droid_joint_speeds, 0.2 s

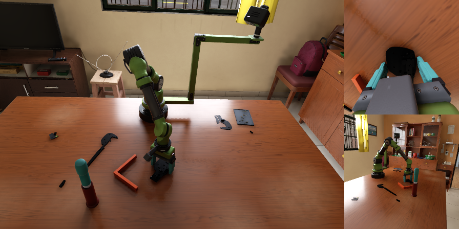R joints 23 39 38 109 -47 50 -128, 399 48 13, -1 0 -100, 52 85 0, 82. Camera 1037 26 797, -79 7 -61, 4 100 5

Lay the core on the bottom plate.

[0.08, -0.14, 0.09, -0.01, 0.08, 0.15, -0.14, 0.12]
